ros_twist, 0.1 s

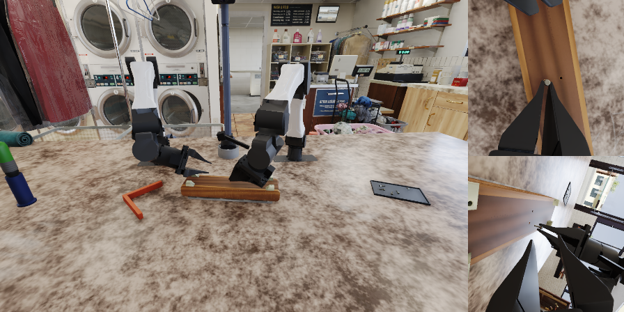R 324 -73 862, -6 93 -37, -43 31 85, 28. L 343 6 833, -24 -40 -89, -87 50 1, 6. Camera 922 -11 1167, -91 4 -41, 5 100 -1

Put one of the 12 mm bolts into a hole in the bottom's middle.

right_twist: {linear: {x: 0.000, y: 0.000, z: 0.000}, angular: {x: 0.00, y: 0.00, z: 0.00}}
right_gripper: {position: 0.028}
left_twist: {linear: {x: -0.010, y: -0.003, z: -0.027}, angular: {x: 0.06, y: 0.23, z: -0.01}}
left_gripper: {position: 0.003}
